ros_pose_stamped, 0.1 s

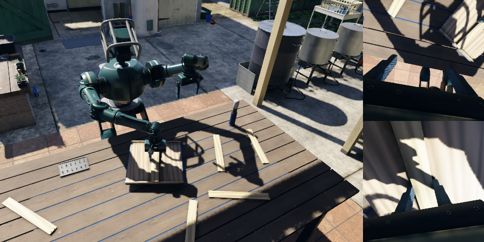R 561 -21 51, 0 0 -100, -44 -90 0, 40. L 414 244 318, 0 0 -100, 0 -100 0, 110. Base. Camera 1486 -445 1104, -67 42 -61, 49 87 6
right_pose: {position: {x: 0.5611, y: -0.0206, z: 0.0508}, orientation: {x: 0.975, y: -0.224, z: 0.002, w: 0.001}}
right_gripper: {position: 0.0401}
left_pose: {position: {x: 0.4140, y: 0.2442, z: 0.3183}, orientation: {x: -1.000, y: -0.001, z: 0.001, w: 0.001}}
left_gripper: {position: 0.1100}
base: {forward: 0.0000, left: 0.0000, turn_left: 0.000}

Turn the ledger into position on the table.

right_pose: {position: {x: 0.5527, y: -0.0200, z: 0.0523}, orientation: {x: 0.990, y: -0.142, z: 0.001, w: 0.001}}
right_gripper: {position: 0.0302}
left_pose: {position: {x: 0.4136, y: 0.2442, z: 0.3185}, orientation: {x: -1.000, y: -0.001, z: 0.001, w: 0.001}}
